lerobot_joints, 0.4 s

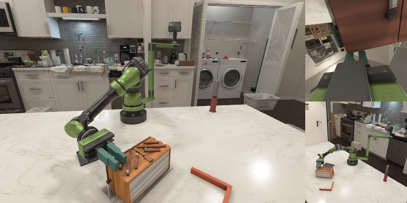R joints 32 62 -53 102 80 133 -1, 356 -400 129, 99 3 -15, -3 100 3, 19. Camera 634 -599 417, -59 74 -33, 78 62 0
{"j1.pos": 32.5, "j2.pos": 62.2, "j3.pos": -52.5, "j4.pos": 102.1, "j5.pos": 80.4, "j6.pos": 132.8, "j7.pos": -1.2, "grip.pos": 20}

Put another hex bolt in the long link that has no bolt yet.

{"j1.pos": 32.5, "j2.pos": 62.1, "j3.pos": -52.6, "j4.pos": 102.1, "j5.pos": 80.4, "j6.pos": 132.8, "j7.pos": -1.1, "grip.pos": 22}
